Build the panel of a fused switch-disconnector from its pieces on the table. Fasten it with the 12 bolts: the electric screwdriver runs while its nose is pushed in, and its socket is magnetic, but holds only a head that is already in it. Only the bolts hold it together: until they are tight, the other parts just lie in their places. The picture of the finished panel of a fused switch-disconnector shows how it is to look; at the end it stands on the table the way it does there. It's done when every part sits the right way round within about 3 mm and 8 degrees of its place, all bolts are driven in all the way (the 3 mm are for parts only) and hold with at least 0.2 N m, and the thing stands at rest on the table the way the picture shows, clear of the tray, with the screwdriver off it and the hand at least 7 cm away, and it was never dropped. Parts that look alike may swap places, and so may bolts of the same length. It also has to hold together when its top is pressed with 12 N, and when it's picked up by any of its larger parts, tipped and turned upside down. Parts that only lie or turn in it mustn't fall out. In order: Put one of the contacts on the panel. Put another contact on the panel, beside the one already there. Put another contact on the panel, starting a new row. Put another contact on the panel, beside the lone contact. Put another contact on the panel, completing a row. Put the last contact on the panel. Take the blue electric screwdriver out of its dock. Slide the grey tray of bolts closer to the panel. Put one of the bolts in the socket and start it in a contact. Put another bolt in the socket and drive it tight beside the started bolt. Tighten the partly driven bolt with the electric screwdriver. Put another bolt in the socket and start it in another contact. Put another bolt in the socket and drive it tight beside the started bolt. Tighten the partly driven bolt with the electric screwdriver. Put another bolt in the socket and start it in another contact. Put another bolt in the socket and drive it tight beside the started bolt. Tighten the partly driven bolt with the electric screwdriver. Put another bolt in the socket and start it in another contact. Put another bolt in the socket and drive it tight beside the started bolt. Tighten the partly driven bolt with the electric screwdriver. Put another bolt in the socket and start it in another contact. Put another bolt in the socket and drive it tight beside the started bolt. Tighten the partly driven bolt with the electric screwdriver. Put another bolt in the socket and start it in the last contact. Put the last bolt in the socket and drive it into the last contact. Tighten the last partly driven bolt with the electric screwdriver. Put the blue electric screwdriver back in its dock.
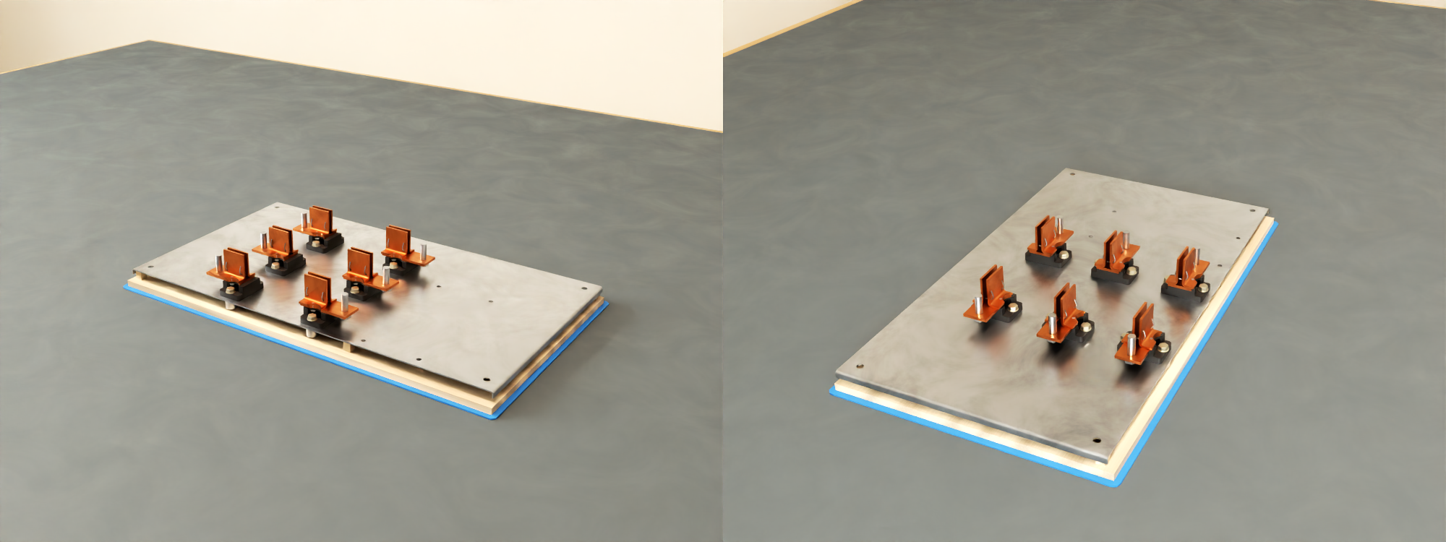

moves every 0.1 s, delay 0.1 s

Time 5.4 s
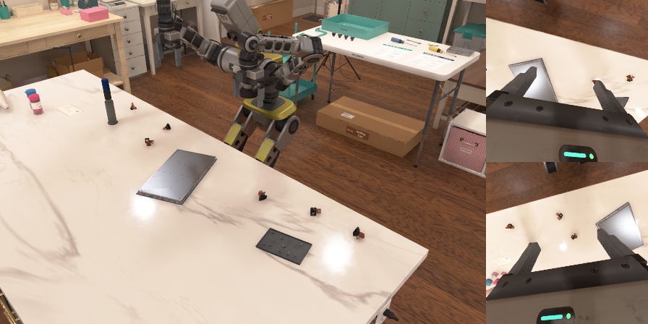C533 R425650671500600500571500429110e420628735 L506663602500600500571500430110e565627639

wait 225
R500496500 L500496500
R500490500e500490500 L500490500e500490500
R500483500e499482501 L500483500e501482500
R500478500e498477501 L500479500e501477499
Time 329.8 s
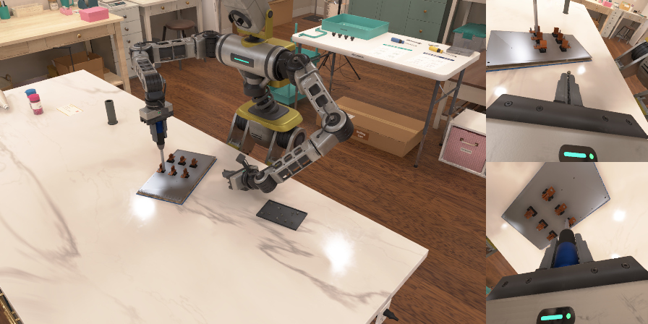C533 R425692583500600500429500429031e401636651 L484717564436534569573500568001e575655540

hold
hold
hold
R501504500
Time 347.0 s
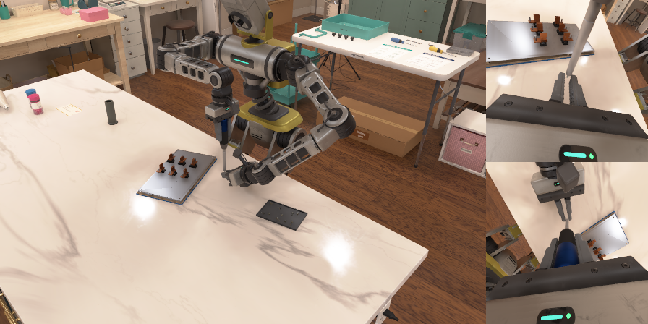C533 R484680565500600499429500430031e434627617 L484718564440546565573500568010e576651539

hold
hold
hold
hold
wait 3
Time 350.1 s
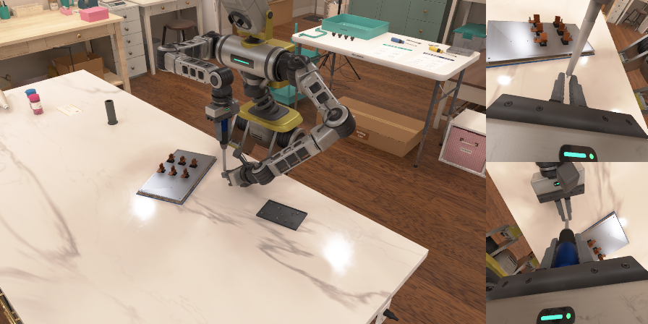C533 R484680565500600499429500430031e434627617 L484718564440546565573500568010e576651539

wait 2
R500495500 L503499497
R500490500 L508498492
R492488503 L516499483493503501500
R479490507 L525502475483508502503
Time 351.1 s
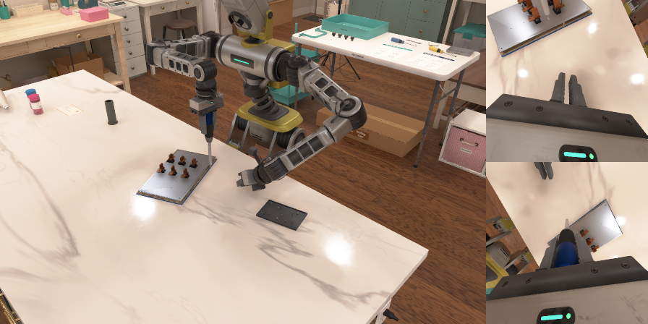C533 R468676570500600499429500430031e424625624 L500719549450569552585526546007e585645542

R455503514500499500500 L536507464465520501500e520487511
R455503515e475507528 L536504463466521499500
R453504516500500500500 L536503463467522496500e518492512
R452504516 L537504463468523494500
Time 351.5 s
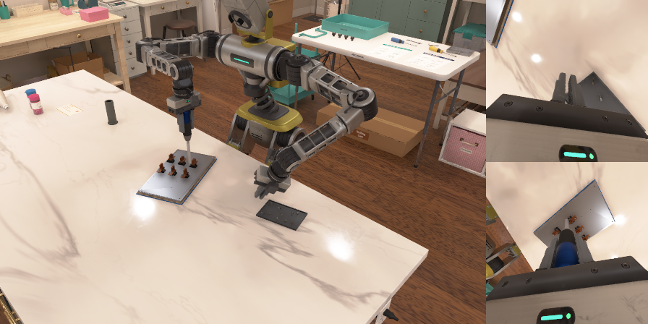C533 R449678576501600499430500429031e411627636 L516722533462589525592539501007e594640547

R453502516 L537503461469524493500
R455504517 L538505459470524491500
R458505515 L534504460472523490500
R463509514 L528504466475520491500
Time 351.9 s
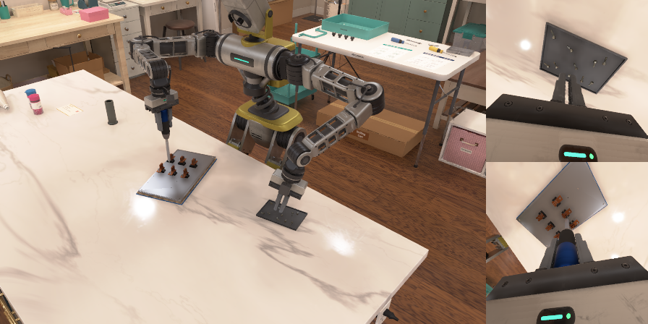C533 R429680582501600499429500429031e403629649 L532723517476597493587518455007e601638552

R474513509 L519506476482514494500
R488514504 L509510488491507497500
R497509501 L503509495
R500503500
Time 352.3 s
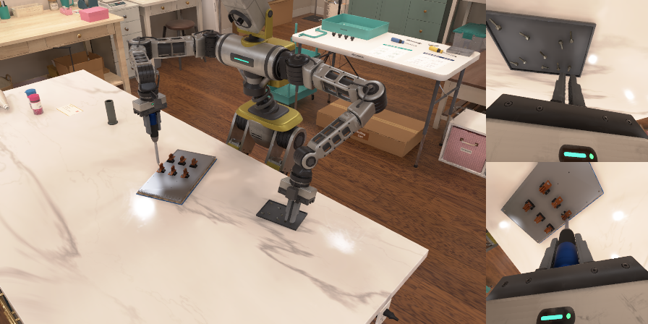C533 R419685585501600499429500429031e400632655 L539726508481595476578500438007e603637554

hold
hold
hold
hold
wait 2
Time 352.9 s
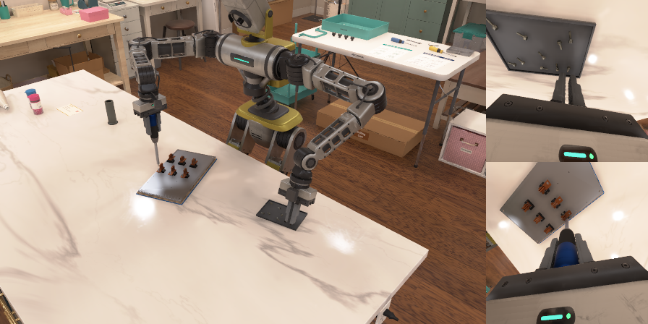C533 R419686585501600499429500429031e399632655 L539727508481595476579500438007e603638554

hold
hold
hold
hold
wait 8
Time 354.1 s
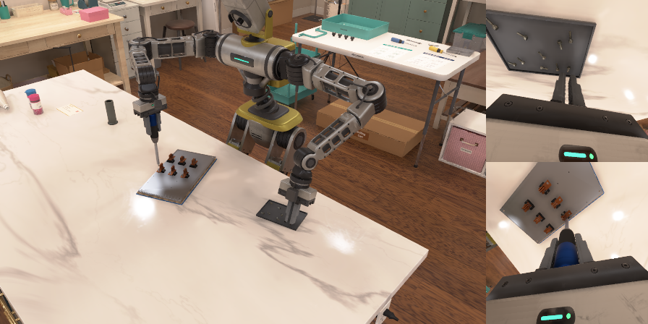C533 R419686585501600499429500429031e400632655 L539727508481595476579500438007e603638554

hold
hold
hold
hold
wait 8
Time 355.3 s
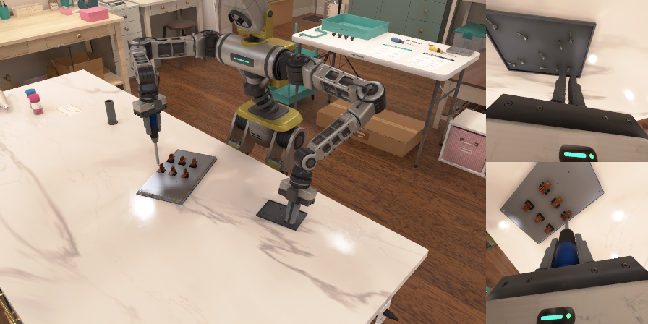C533 R419686585501600499429500429031e400632655 L539727508481595476579500438007e603638554

hold
hold
hold
hold
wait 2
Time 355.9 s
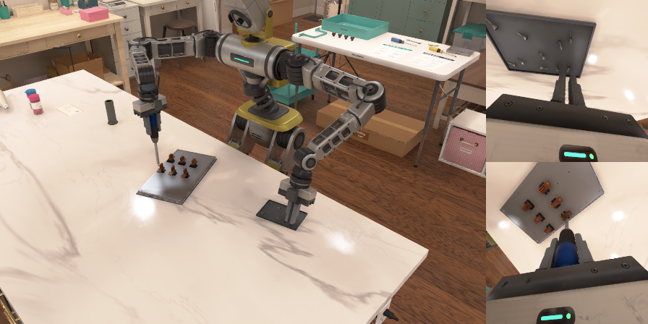C533 R419686585501600499429500429031e400632655 L539727508481595476579500438007e603638554

hold
hold
hold
hold
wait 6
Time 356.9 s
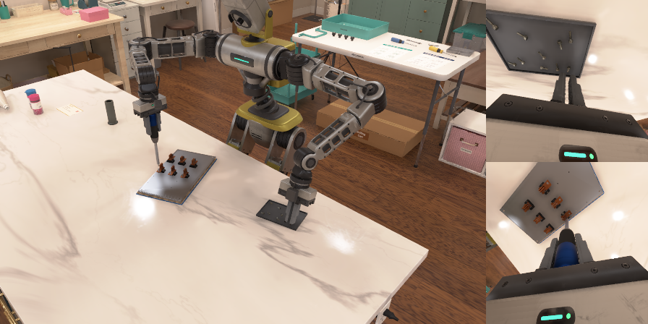C533 R419686585501600499429500429031e399632655 L539727508481595476579500438007e603638554

hold
hold
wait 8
R500500500 L500502500
R500502500 L501505500
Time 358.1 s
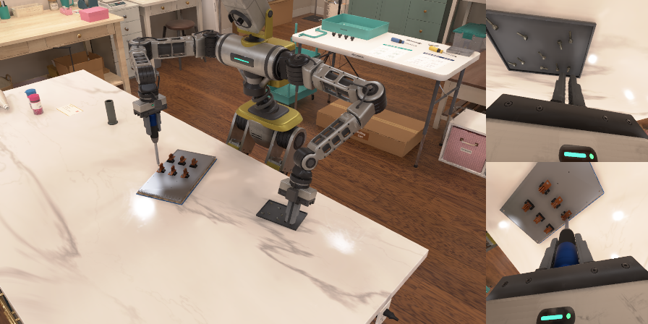C533 R419686585501600499429500429031e400632655 L539727508481595476579500438007e603638554

R499504500 L501506500
R499504500 L500505500
R499504500 L500504500500499500500
R500503501 L500504500
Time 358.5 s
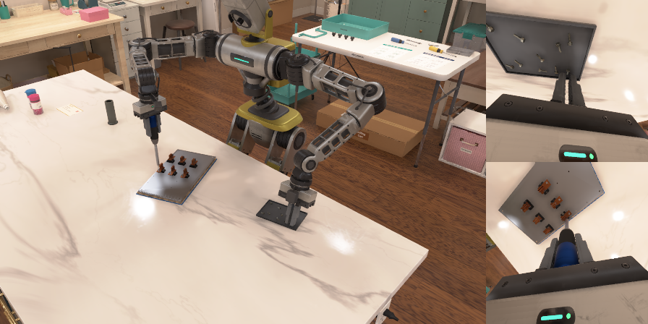C533 R419687585501600499429500429031e399633655 L539729508481595476579500438007e602638553

R500503501
R500503500 L500501500
R500502500 L500501500
R501501500 L500502500
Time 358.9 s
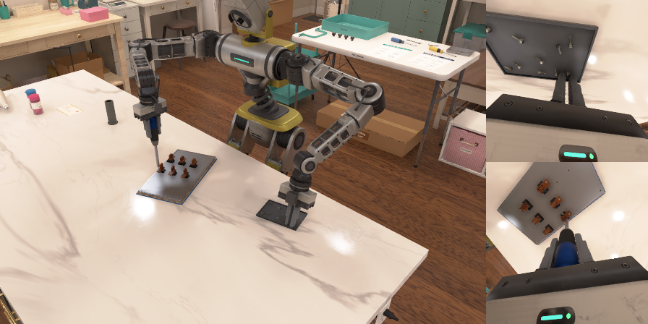C533 R419689585501600499429500429031e399634656 L539730508481595476579500439007e601638553

R501501500 L499502500500500500503
R500501500 L499502500500500500503
R500501500 L500502500500500500489
R500501501
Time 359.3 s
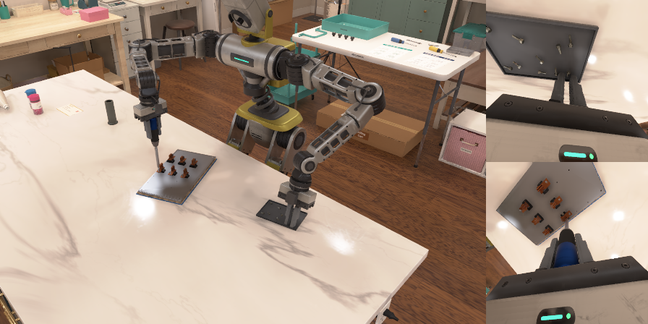C533 R419690585500600499429500429031e399634656 L539730508481595476579500439010e601638552

R499502501
R498501500
R498501498
R500501497
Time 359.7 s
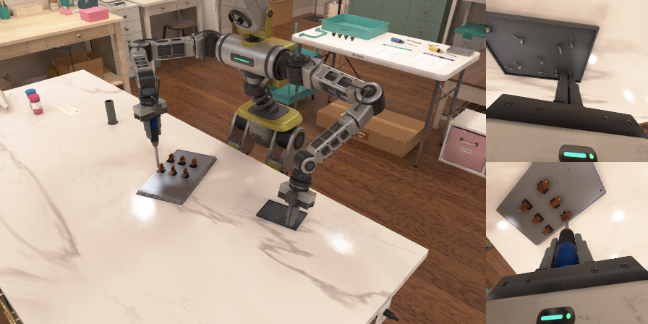C533 R419690586501600499429500429031e399634656 L539730508481595476579500439002e601638552

R502501498
R502499501
hold
R499498501
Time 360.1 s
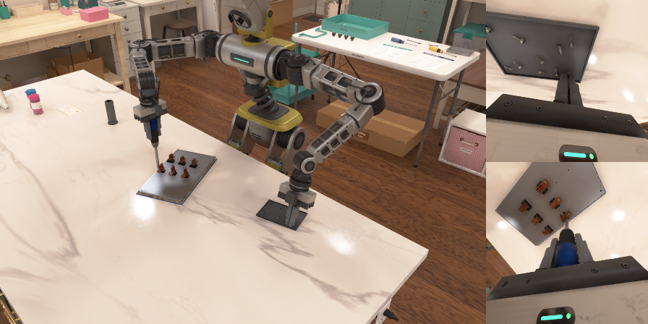C533 R419690585500600499429500429031e399635655 L539730508481595476579500439002e601638552

hold
R499499499
R500500498
hold
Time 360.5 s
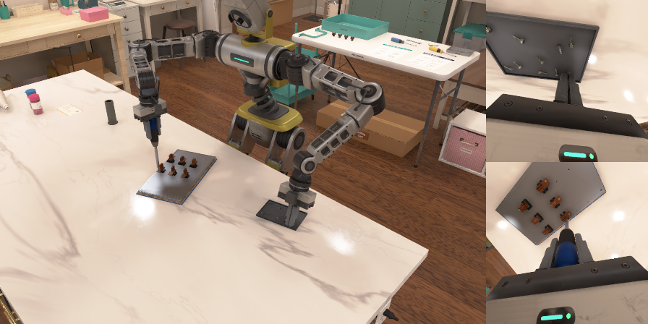C533 R419690586501600499429500429031e399635656 L539730508481595476579500439002e601638552

hold
R500500500
hold
hold
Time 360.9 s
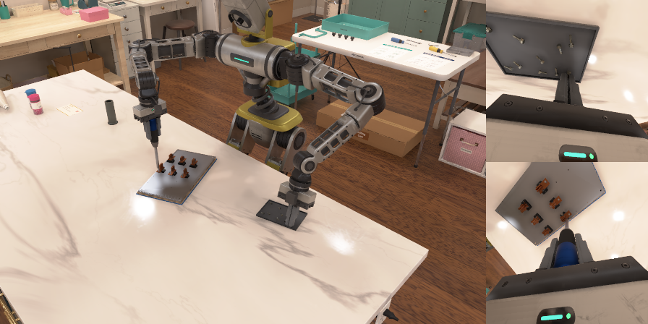C533 R419690585501600499429500429031e399635655 L539730508481595476579500439002e601638552

hold
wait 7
L500500500
R501501500 L500494500
L496488504504497501500
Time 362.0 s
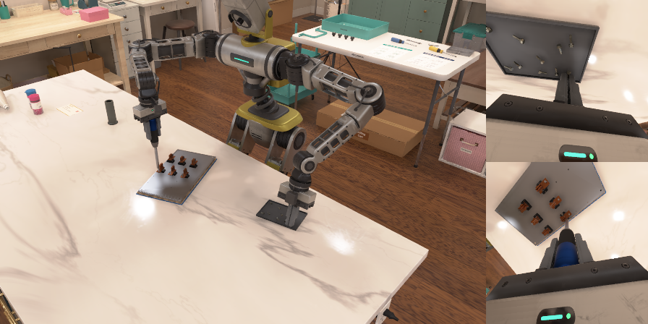C533 R419691585501600499429500429031e399635655 L539730508481595476579500439002e601638552

R501501500 L488484514511492504500
R501501500 L479487523518487506500
R500501502 L472493531524483508500
L467497534528480509500
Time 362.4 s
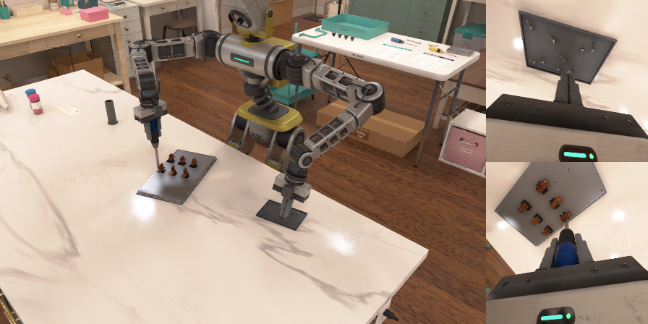C533 R419691585500600499429499429031e399635655 L532724515477597491586516452002e601638552

R498500500 L467497535530479509500
R498500498 L468497534530479508500
R500500498 L469497535531480507500
R502500499 L468496536532481505500
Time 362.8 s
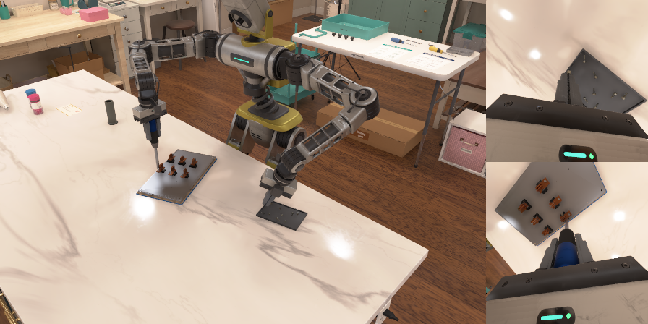C533 R419691585501600499429500429031e399635656 L518723530463590523592540494002e596640548

R502500501 L466495536532481503500
L465494535533483501500e479510489
R499500501 L467494535534485500500
L467493534534486499500
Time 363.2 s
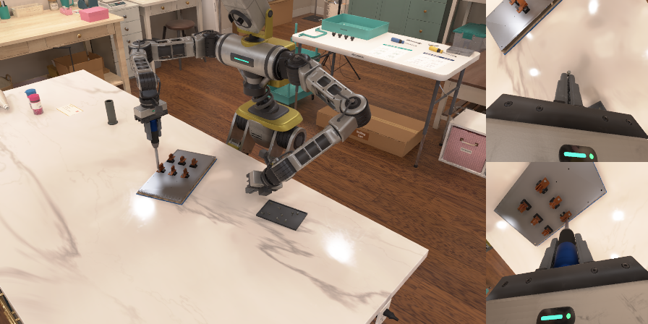C533 R419691585500600499429499429031e399635656 L503721545449570551586536537002e588644544

R500500500 L467494534535486498500
L468494531532487498500
L472495527526490498500
L478497522518493499500e486512498
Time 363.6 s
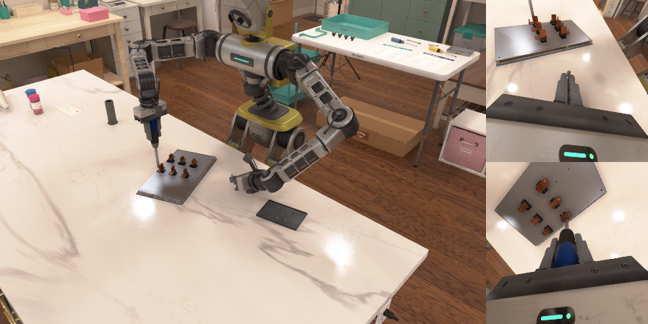C533 R419691585500600499429500429031e399635656 L489718559439541567576508564002e579652541

L486498515509496500500
R500500499 L492498509503499500500
hold
hold
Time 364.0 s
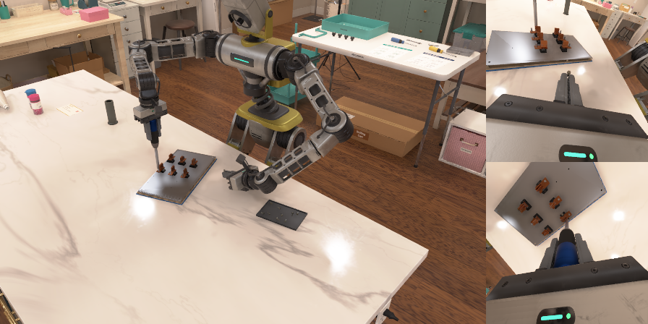C533 R419691585500600499429500429031e399635656 L484717564436533569573499568002e575656540

hold
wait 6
R501501500
R501502500
R501503500
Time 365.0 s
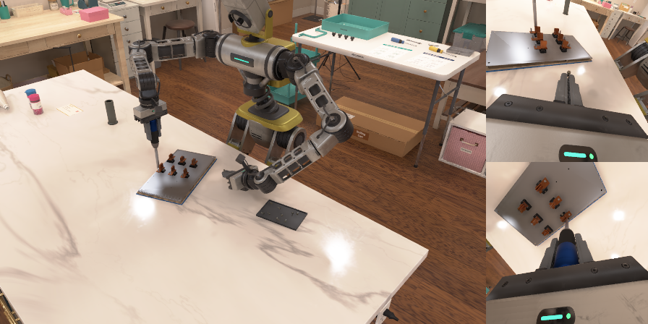C533 R419691585500600499429500429031e399635655 L484717564436533569573500568002e575656540

R500504500
R500504500
R499504500
hold
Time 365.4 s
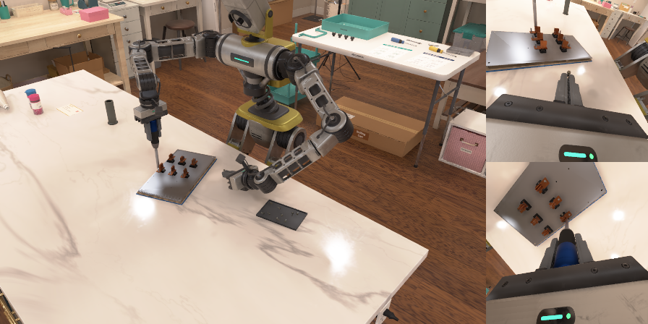C533 R419692585500600499429499429031e399635655 L484717564436533569573500568002e575656540

hold
hold
R500504500
hold
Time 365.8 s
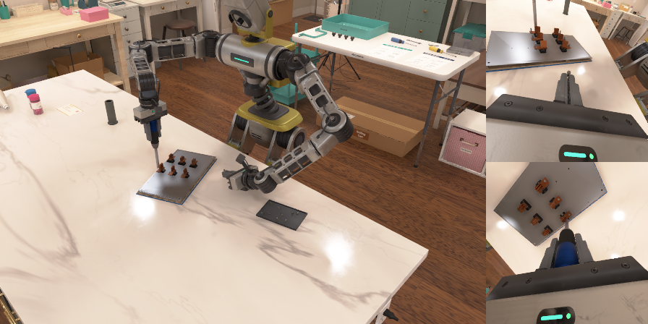C533 R419692585500600499429500429031e399635655 L484717564436533569573500568002e575656540

hold
R500504500
hold
hold
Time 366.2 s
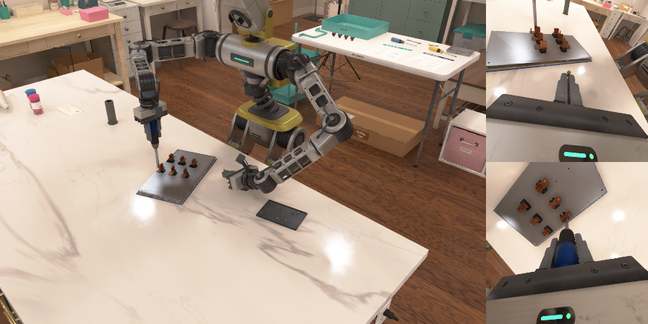C533 R419692585500600499429500429031e399636655 L484717564436533569573500568002e575656540

R500504500
hold
hold
R500502500
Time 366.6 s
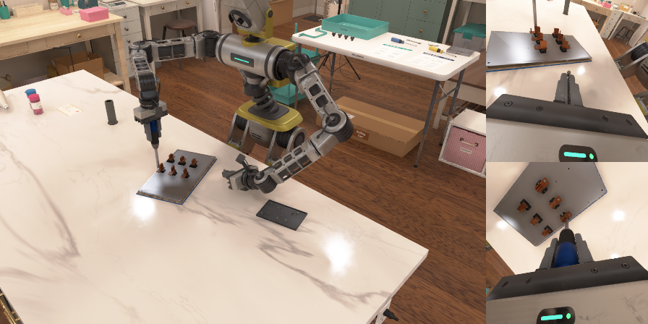C533 R419692585500600499429500429031e399636655 L484717564436533569573500568002e575656540

R500501500
R500500500
R500500500
hold
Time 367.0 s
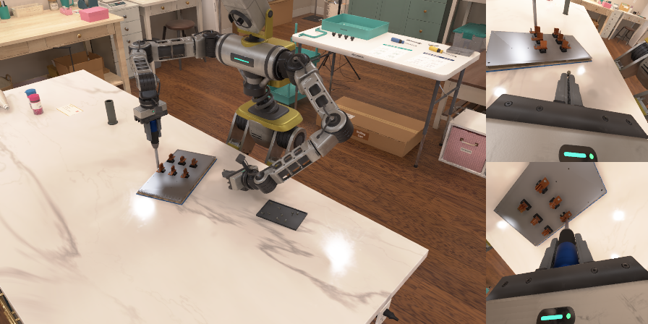C533 R419692585500600499429500429031e399635655 L484717564436533569573500568002e575656540

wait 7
R500502500
R500504500
R500505500
R500505500
